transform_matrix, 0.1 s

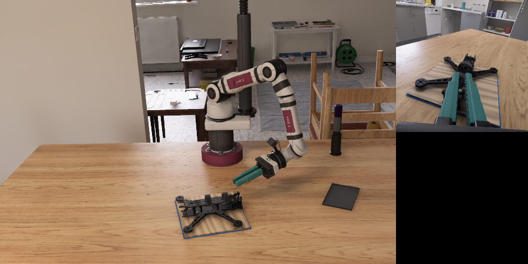R 379 69 97, 48 -84 -25, -87 -50 2, 10. Camera 1703 94 830, -92 -10 -38, -9 99 -6
matrix: 0.141 -0.867 0.479 0.379 -0.203 -0.498 -0.843 0.069 0.969 0.021 -0.246 0.097; gripper: 0.010

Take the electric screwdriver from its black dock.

matrix: 0.128 -0.869 0.478 0.378 -0.230 -0.495 -0.838 0.078 0.965 -0.003 -0.263 0.121; gripper: 0.015
